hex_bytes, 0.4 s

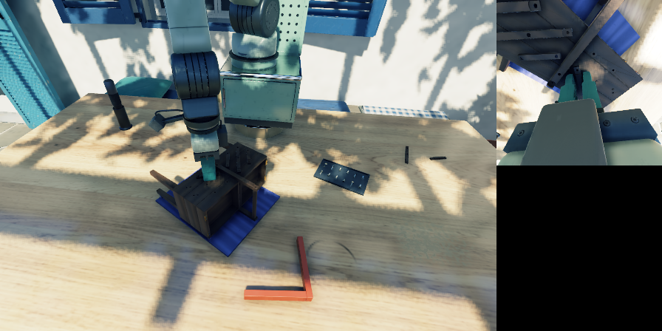R -86 372 398, 0 100 0, 20 0 -98, 15. Camera 502, 1 66 75, 100 -1 0

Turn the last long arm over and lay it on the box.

8517F3755801802855D83
